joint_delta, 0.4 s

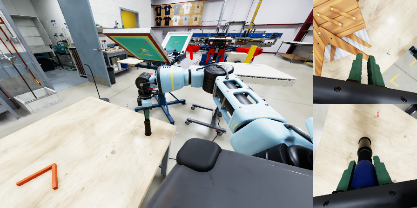R joints 133 57 -113 91 -81 81 157, 537 -383 167, -1 0 -100, -82 58 1, 34. L joints 125 64 -79 111 -80 106 -2, 452 337 282, 0 0 -100, -77 -64 0, 12. Torso joints 403. Base. Head -48 34. Camera 175 -66 566, 55 -62 -56, -74 -67 0

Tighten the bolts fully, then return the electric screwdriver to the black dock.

R500499500500498499502521
